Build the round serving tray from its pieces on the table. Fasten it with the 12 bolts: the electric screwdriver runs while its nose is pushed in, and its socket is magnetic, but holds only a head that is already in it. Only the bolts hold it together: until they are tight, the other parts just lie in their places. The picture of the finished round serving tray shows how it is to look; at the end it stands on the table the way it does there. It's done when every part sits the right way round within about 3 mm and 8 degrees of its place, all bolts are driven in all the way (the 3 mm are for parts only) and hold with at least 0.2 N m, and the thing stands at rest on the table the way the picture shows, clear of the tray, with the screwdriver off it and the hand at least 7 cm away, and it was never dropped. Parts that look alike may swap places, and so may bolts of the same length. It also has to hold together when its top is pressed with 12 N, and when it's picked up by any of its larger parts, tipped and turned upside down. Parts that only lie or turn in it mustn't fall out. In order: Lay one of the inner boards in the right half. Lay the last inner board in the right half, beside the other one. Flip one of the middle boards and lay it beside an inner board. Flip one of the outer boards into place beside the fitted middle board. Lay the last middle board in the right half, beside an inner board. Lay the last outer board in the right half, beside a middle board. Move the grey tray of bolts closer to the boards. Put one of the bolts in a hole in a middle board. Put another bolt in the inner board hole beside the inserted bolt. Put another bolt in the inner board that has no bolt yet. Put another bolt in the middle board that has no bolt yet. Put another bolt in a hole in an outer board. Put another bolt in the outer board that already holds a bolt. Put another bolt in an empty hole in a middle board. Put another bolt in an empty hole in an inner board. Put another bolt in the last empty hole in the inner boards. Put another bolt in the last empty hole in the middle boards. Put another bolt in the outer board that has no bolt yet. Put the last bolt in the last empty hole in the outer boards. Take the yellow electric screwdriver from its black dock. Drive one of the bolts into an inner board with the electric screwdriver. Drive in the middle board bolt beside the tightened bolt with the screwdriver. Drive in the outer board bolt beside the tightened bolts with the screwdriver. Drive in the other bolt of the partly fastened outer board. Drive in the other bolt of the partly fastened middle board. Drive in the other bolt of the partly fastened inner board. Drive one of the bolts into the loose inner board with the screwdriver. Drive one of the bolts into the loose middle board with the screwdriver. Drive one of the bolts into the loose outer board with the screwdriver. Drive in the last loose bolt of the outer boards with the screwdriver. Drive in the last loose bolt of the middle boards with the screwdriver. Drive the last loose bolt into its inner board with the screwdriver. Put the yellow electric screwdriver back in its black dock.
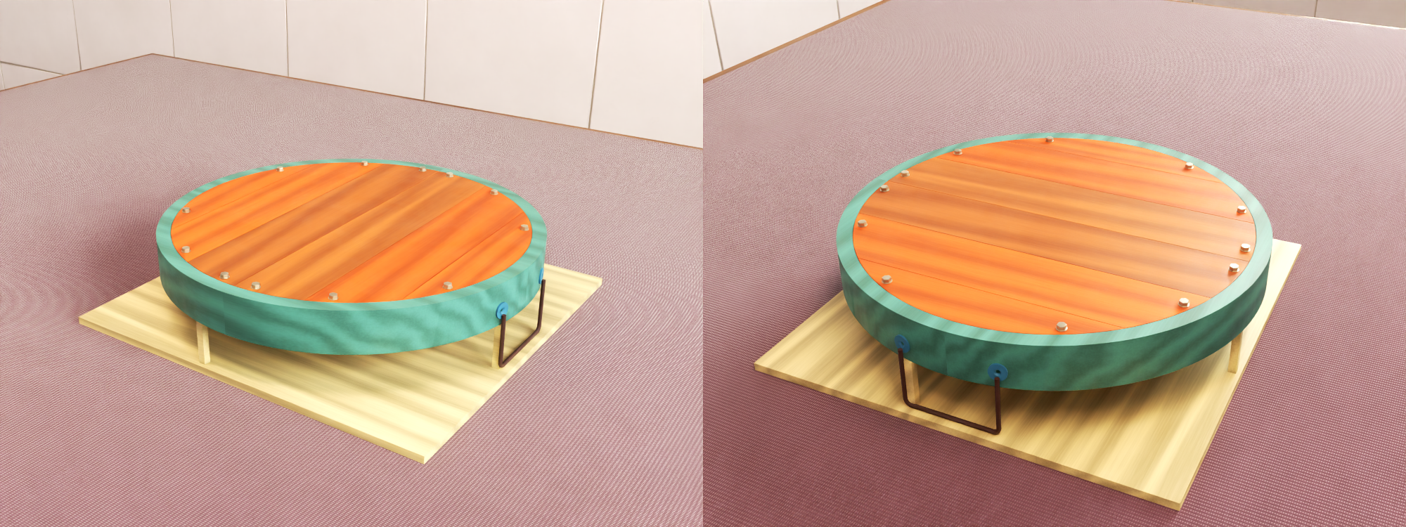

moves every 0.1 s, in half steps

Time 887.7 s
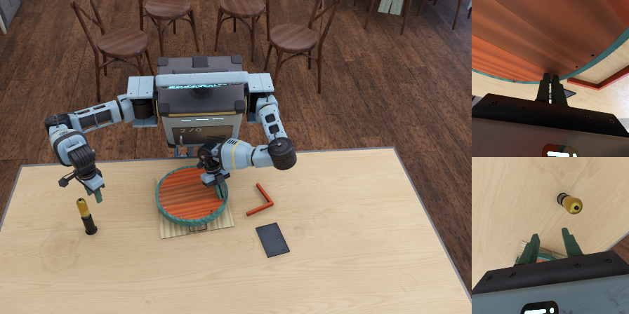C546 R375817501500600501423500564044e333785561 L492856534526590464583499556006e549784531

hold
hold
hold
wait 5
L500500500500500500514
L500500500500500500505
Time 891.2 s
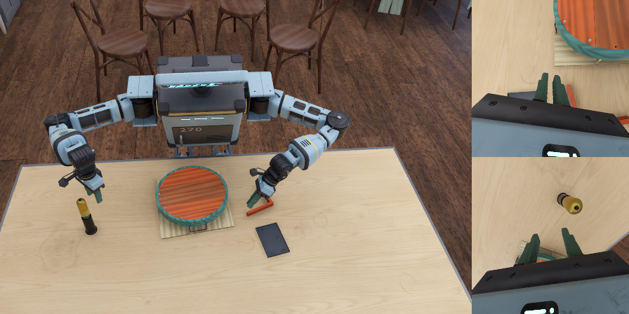C546 R375817501500600501423500564044e333785561 L521847517444577470493532594011e609793583

L534506480516486529500
L534510480517488530500
L534512480519488530500
L532516480520488527500
L530522481520490527500
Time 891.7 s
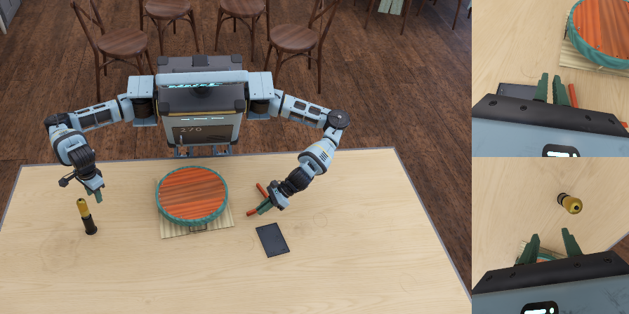C546 R375817501500600501423500564044e333785561 L530851512428564475476511596011e611796588

L526532482517492524500
L523548485511494516500
L518558489507498509500e492522488
L511560495
L505554496
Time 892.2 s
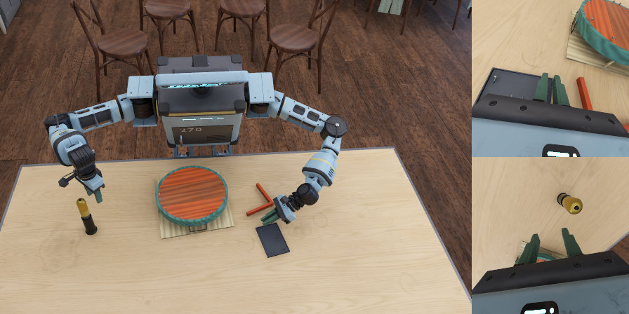C546 R375817501500600501423500564044e333785561 L535865509422558477472500596011e609803586

L502546499500498500500
L500536500
L500524500
L501516498
L501508496
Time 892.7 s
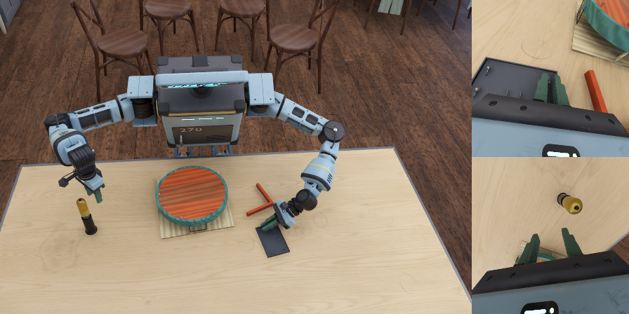C546 R375817501500600501423500564044e333785561 L535872508422558477471500596011e607807585

L501502496
L503498495
L503500495
hold
L499504498
